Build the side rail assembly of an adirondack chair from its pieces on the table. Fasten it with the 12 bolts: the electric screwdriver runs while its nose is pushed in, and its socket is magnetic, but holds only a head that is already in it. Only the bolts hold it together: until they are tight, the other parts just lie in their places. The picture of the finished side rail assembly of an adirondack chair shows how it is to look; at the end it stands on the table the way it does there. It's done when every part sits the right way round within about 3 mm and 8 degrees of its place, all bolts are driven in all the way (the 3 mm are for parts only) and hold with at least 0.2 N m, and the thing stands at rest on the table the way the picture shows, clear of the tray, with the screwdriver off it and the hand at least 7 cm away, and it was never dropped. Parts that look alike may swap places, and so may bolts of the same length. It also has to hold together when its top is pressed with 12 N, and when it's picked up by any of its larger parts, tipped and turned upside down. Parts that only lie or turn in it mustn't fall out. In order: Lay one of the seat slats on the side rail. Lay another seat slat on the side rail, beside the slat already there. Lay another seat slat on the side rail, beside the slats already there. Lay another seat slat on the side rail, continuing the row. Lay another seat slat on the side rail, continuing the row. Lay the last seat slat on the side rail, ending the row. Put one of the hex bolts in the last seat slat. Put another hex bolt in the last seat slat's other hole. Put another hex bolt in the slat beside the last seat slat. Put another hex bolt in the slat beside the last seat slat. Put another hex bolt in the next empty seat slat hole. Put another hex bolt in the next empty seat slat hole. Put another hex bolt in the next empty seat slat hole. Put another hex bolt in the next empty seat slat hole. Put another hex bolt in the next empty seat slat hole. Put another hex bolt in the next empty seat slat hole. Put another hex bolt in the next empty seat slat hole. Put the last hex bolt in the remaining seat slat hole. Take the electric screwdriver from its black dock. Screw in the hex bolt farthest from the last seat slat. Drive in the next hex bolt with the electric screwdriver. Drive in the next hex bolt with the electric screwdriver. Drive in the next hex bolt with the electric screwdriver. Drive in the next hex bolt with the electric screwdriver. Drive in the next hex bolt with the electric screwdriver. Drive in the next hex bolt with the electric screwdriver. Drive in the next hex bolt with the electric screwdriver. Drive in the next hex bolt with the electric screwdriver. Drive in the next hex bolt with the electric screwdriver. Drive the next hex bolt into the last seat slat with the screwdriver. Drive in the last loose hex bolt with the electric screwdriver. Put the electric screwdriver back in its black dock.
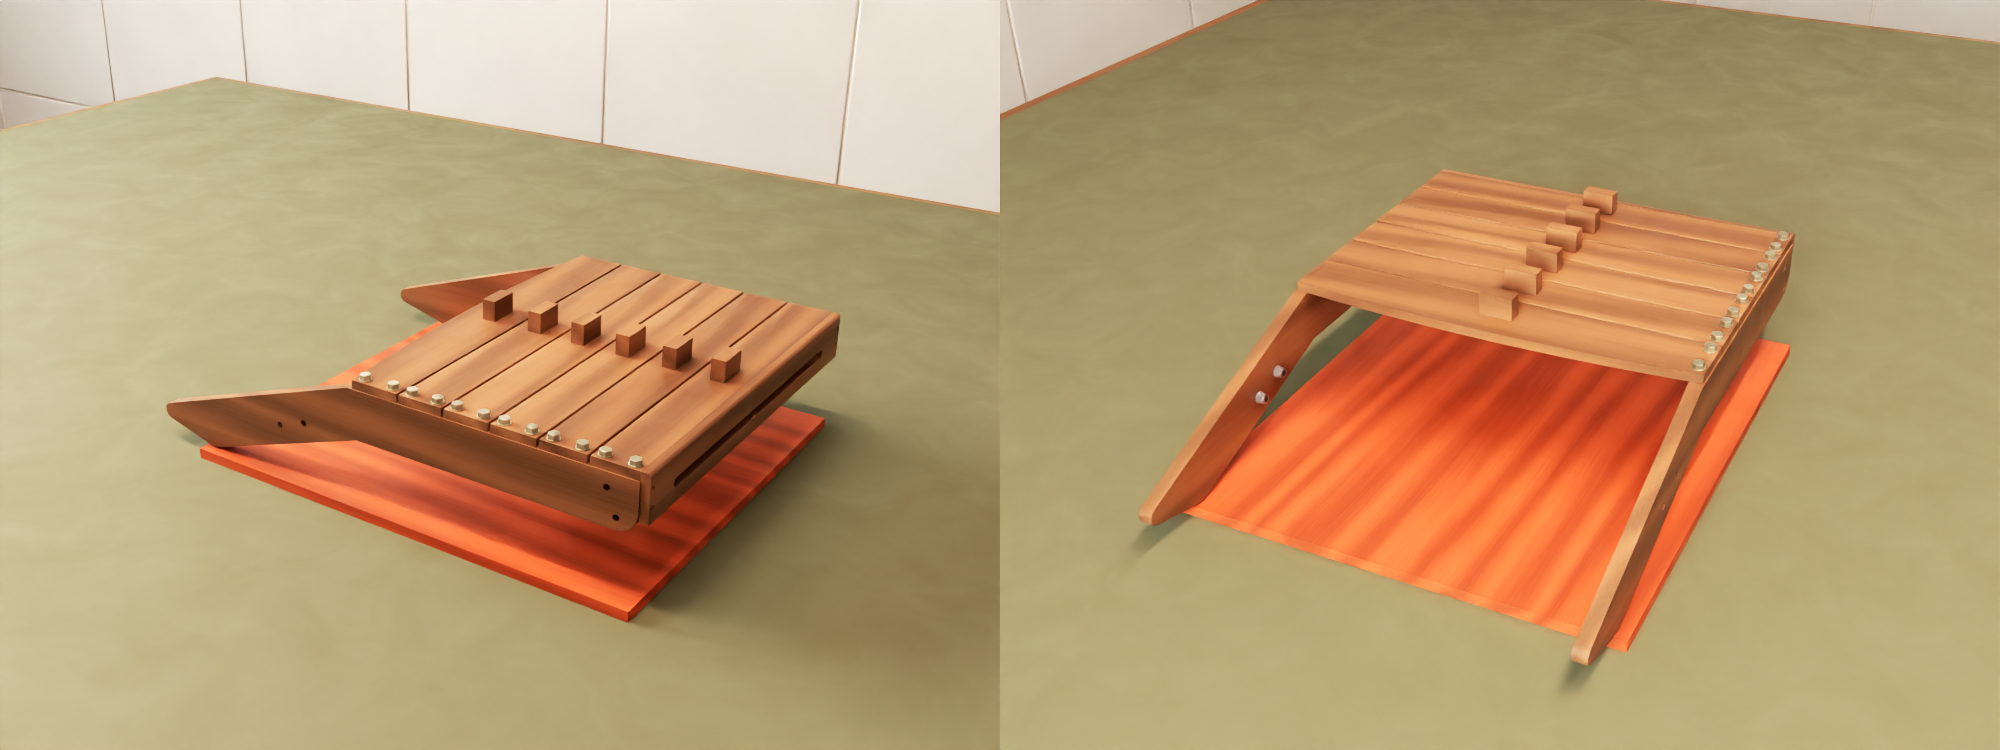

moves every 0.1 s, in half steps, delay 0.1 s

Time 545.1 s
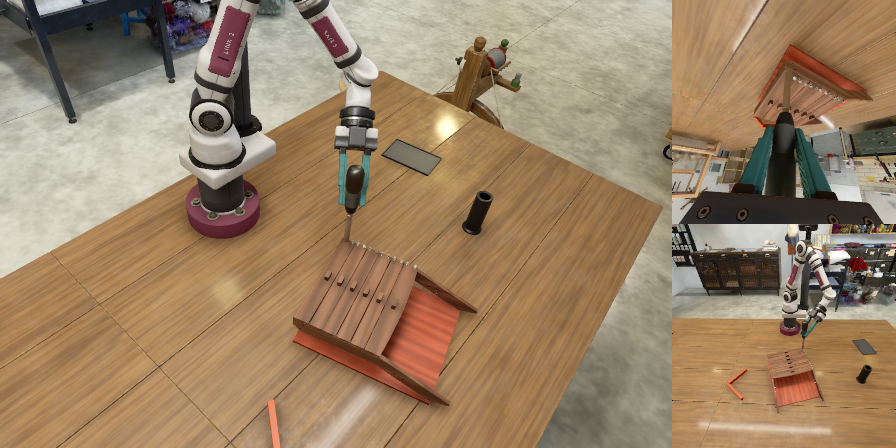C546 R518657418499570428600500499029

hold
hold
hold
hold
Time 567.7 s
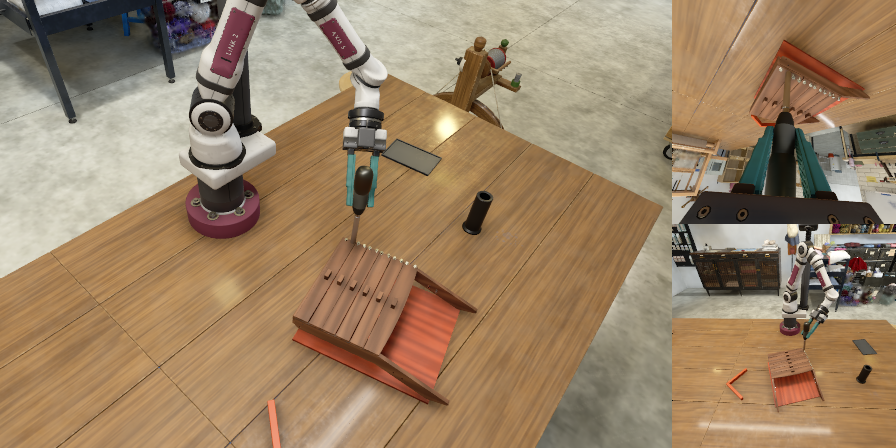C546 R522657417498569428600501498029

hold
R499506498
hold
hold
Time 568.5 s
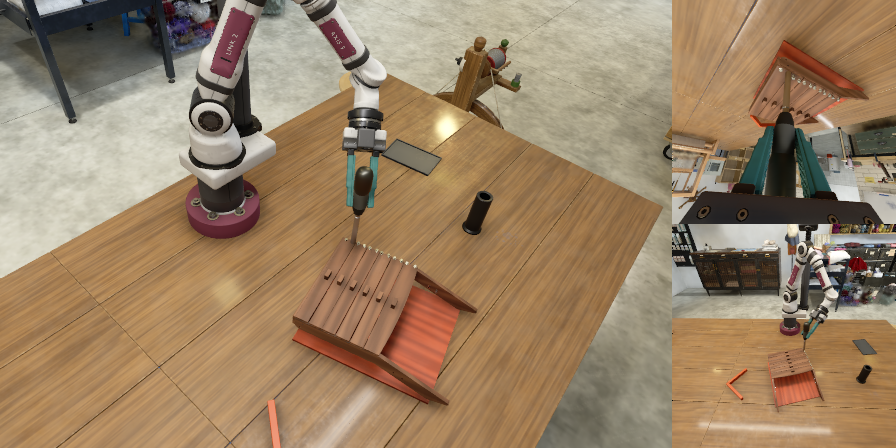C546 R522657417499570428600501499029

hold
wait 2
R499506498
hold
hold
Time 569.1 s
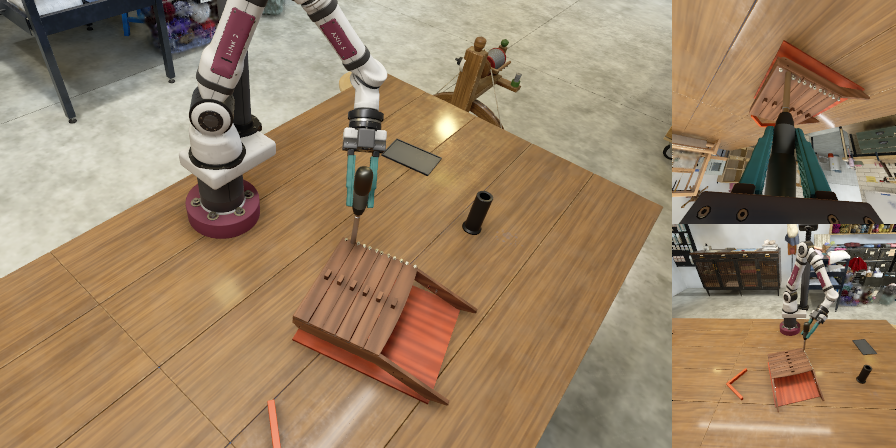C546 R522657417498570428600501498029

hold
hold
hold
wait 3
R498504501
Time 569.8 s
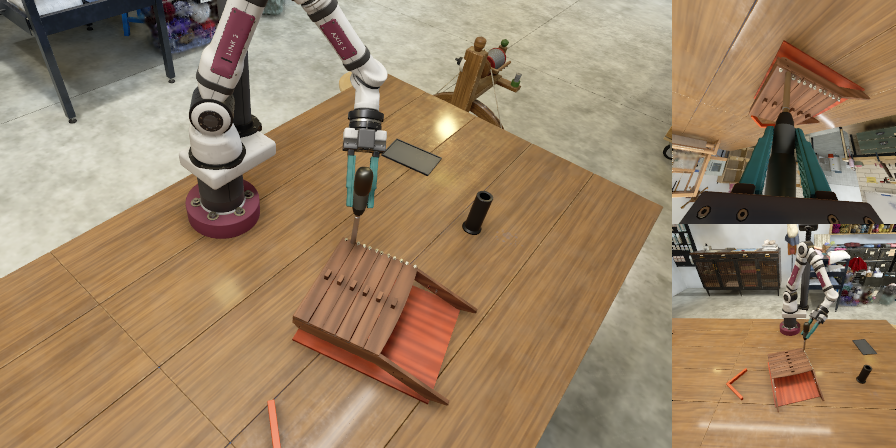C546 R522657417498570428600501498029

R498502501
R497500499
R499498498
hold
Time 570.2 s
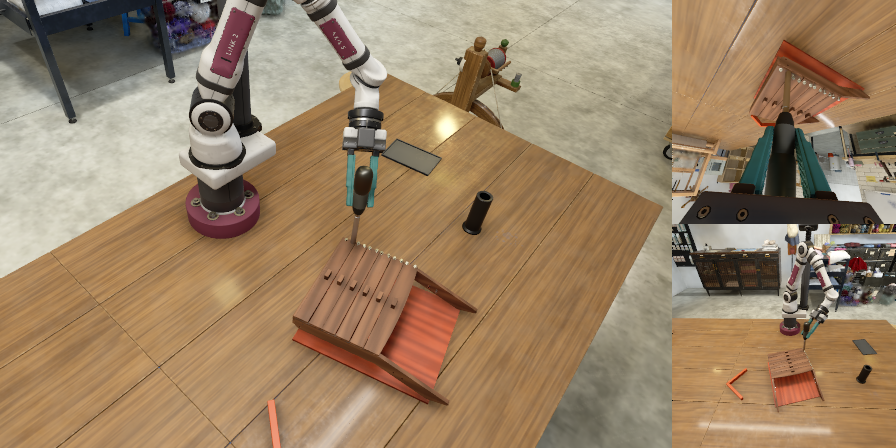C546 R522657417498569428600501498029

hold
R498506501
R498508501
R498508501
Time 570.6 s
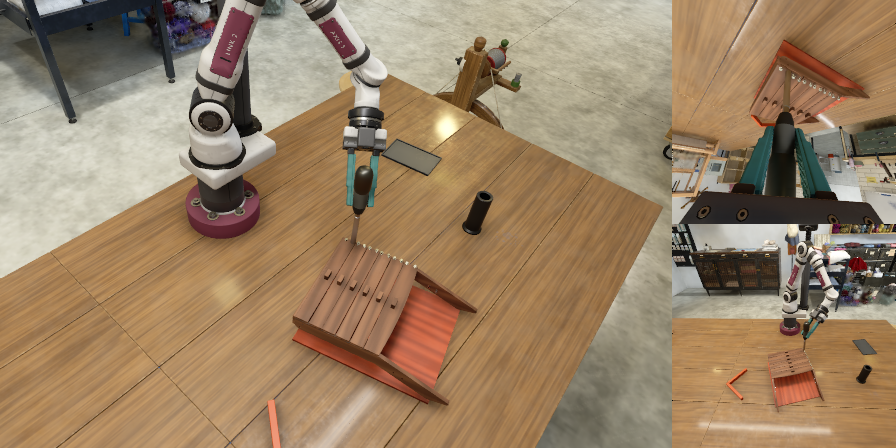C546 R522657417498570428600501498029

R499508498
hold
hold
R498506501
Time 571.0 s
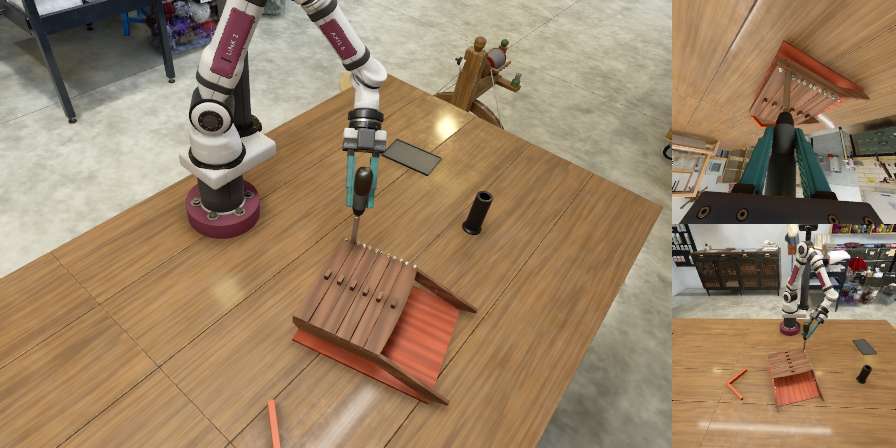C546 R522657417498570428600501499029

hold
hold
hold
hold
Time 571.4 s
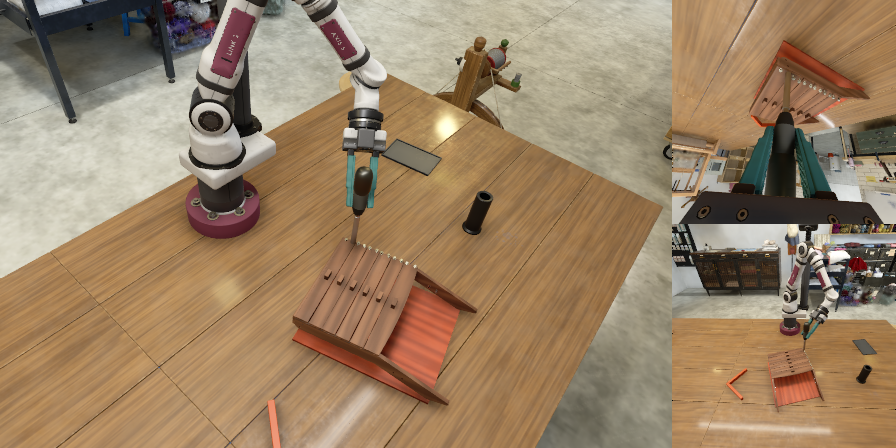C546 R522657417498569428600501499029

hold
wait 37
R500502500
R500498500
R498496505497500499500
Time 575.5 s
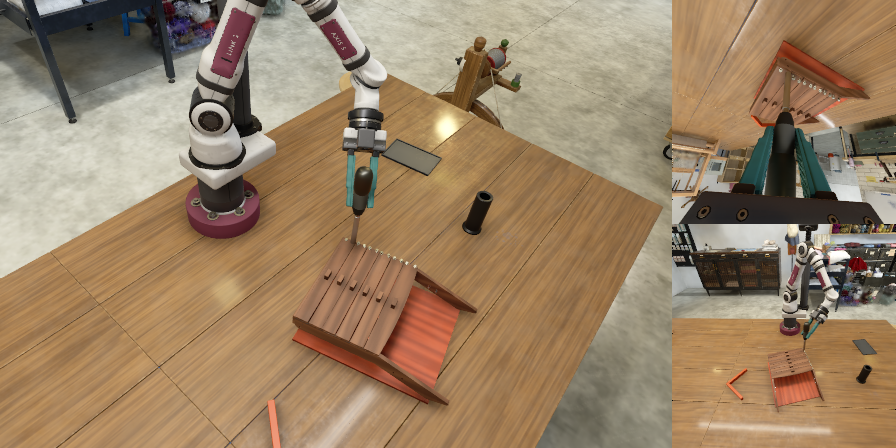C546 R522657417498569428600501498029

R499498510493500499500
R501500513491500500500
R500500516489502501500
R499502519487502501500
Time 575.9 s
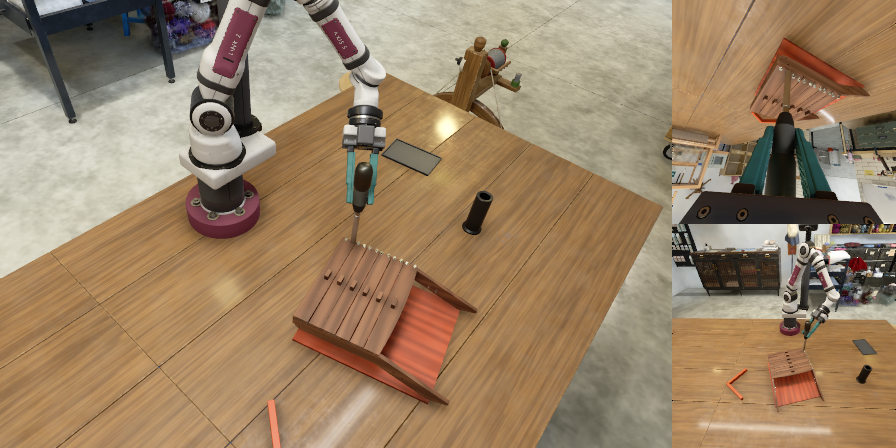C546 R522656418498566425600501499029

R500502521485500502500
R502502520485500502500
R501504518487500501500
R501504518486500499500
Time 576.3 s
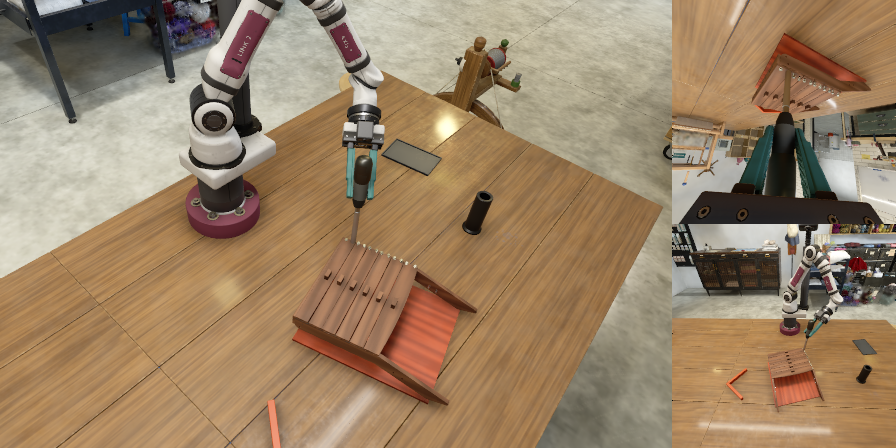C546 R522657423498554416600501498029

R501504518486500499500
R500504516487500501500
R501506513487498501500
R500504512488500500500
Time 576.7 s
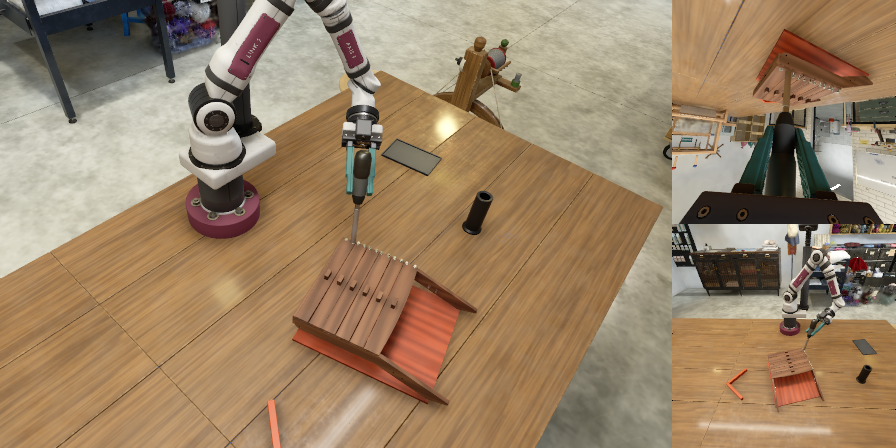C546 R522657427498542409600501498029

R500502509490500499500
R501500506493500499500
R499494503496500500500
R501486497
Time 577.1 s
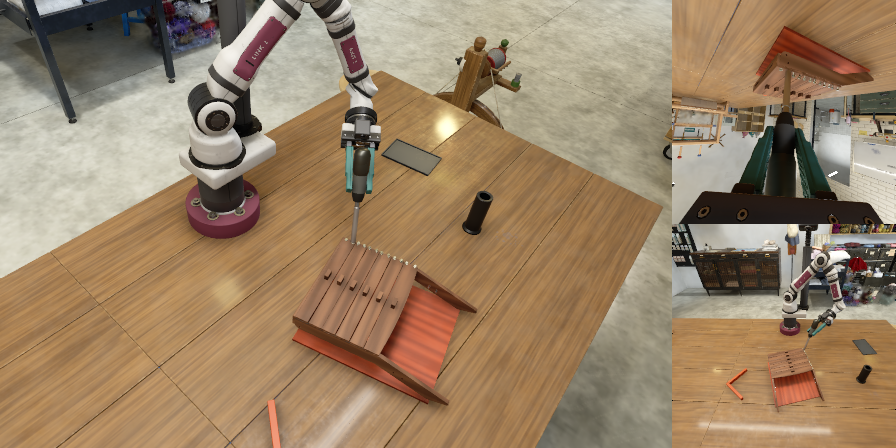C546 R522658429497535406600501498029

R500482491504500500500
R502482483513500499500
R505484476522500499500
R507484464534500499500
